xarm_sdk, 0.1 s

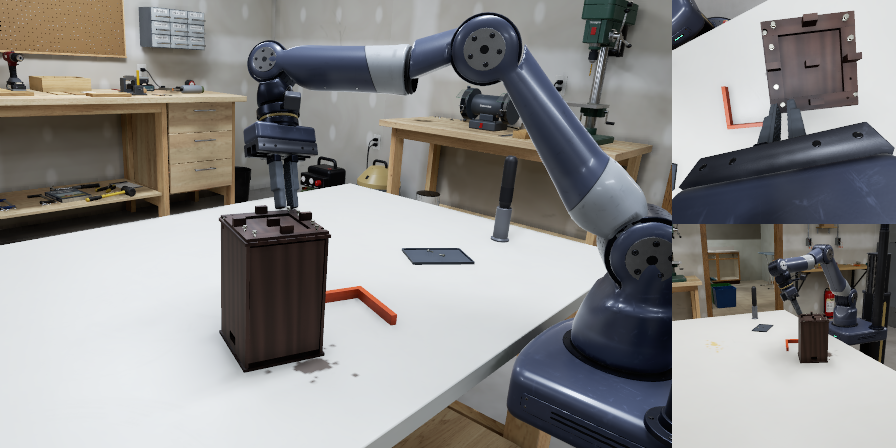R 512 291 214, -38 18 -91, 18 98 12, 12. Base. Camera -118 867 436, 64 -71 -29, -73 -68 6
arm.set_servo_cartesian([511.9, 290.9, 214.4, 172.5, -23.9, 172.4])
arm.set_gripper_position(91)
base.move(0.0, 0.0, 0.0)

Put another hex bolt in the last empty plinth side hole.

arm.set_servo_cartesian([512.1, 290.8, 214.3, 172.5, -23.9, 172.4])
base.move(0.1, 0.1, 0.0)
